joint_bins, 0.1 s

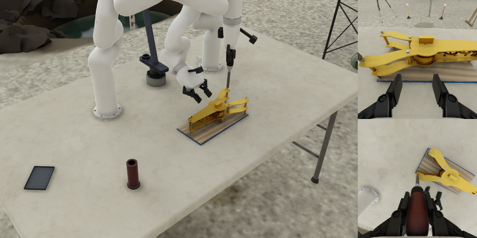R joints 36 14 24 97 -8 67 32, 363 134 257, 6 4 -100, 50 -87 -1, 30. L joints 38 15 39 148 -93 69 157, 320 19 73, 88 5 -46, 6 -100 0, 60. Camera 1324 -1012 1020, -60 53 -60, 65 76 2

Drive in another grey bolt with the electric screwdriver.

128 128 128 129 128 127 128 0 128 128 128 128 128 128 128 173
